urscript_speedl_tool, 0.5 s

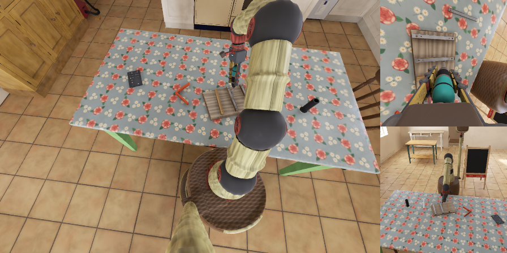R 262 690 601, 12 93 -35, 26 -37 -89, 34. Base. Camera 1632, 0 92 40, 100 0 0

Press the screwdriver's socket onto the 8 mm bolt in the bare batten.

speedl(in_tool([-0.093, -0.078, -0.041, 0.57, 0.06, -0.27]), a=5)
rq_move(255)
set_base([0.000, 0.000, 0.000])
